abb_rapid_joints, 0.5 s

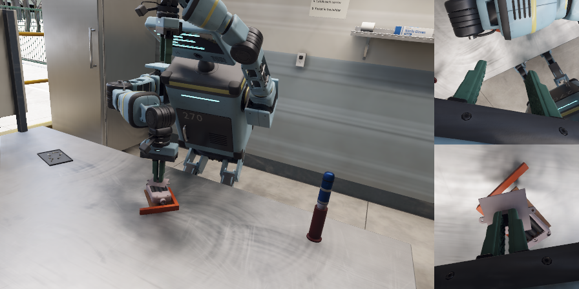R joints 121 1 -89 64 -90 91 52, 572 30 122, 0 0 -100, 20 -98 0, 7. L joints 164 -2 -90 48 126 -115 -170, 477 -11 492, 0 0 -100, -76 -66 0, 53. Torso joints 354. Base. Camera 1406 474 603, -90 -28 -35, -33 94 10
T_ROB_R: MoveAbsJ [121.0,1.3,-89.5,64.3,-89.9,90.8,51.6], vmax, fine, tool0;
T_ROB_R: g_MoveTo 6.7;
T_ROB_L: MoveAbsJ [163.7,-2.5,-90.2,47.8,125.5,-115.5,-170.4], vmax, fine, tool0;
T_ROB_L: g_MoveTo 52.7;
Set_torso [354.5];
Set_base [0.0,0.0,0.0];

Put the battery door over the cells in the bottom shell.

T_ROB_R: MoveAbsJ [120.9,1.2,-89.5,64.1,-89.9,90.8,51.6], vmax, fine, tool0;
T_ROB_R: g_MoveTo 0.2;
T_ROB_L: MoveAbsJ [163.7,-2.4,-90.2,47.8,125.5,-115.4,-170.5], vmax, fine, tool0;
Set_base [-3.6,-22.8,0.0];
